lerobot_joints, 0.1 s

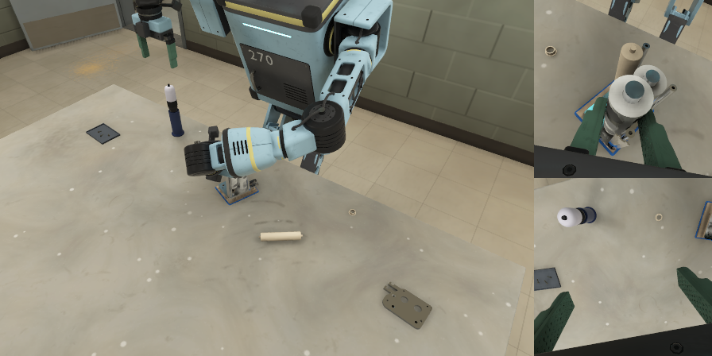R joints 1 138 34 127 -50 68 -128, 358 -243 360, 0 0 -100, 0 100 0, 110. L joints 97 17 -95 70 -58 95 -115, 419 58 123, -69 -18 -70, -25 97 -1, 34. Torso joints 451. Base. Camera 1040 637 853, -60 -43 -67, -58 81 0
{"right_j1.pos": 1.3, "right_j2.pos": 138.4, "right_j3.pos": 34.3, "right_j4.pos": 127.1, "right_j5.pos": -49.6, "right_j6.pos": 68.4, "right_j7.pos": -127.6, "right_grip.pos": 100, "left_j1.pos": 96.8, "left_j2.pos": 17.2, "left_j3.pos": -94.9, "left_j4.pos": 69.8, "left_j5.pos": -58.1, "left_j6.pos": 95.2, "left_j7.pos": -114.9, "left_grip.pos": 31, "t1.pos": 451.2, "forward.pos": 0.0, "left.pos": 0.0, "turn_left.pos": 0.0}

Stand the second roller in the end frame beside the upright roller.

{"right_j1.pos": 1.3, "right_j2.pos": 138.4, "right_j3.pos": 34.2, "right_j4.pos": 127.1, "right_j5.pos": -49.7, "right_j6.pos": 68.4, "right_j7.pos": -127.6, "right_grip.pos": 100, "left_j1.pos": 96.5, "left_j2.pos": 16.9, "left_j3.pos": -94.9, "left_j4.pos": 69.3, "left_j5.pos": -58.2, "left_j6.pos": 95.2, "left_j7.pos": -115.2, "left_grip.pos": 22, "t1.pos": 451.3, "forward.pos": 0.0, "left.pos": -0.1, "turn_left.pos": 0.0}
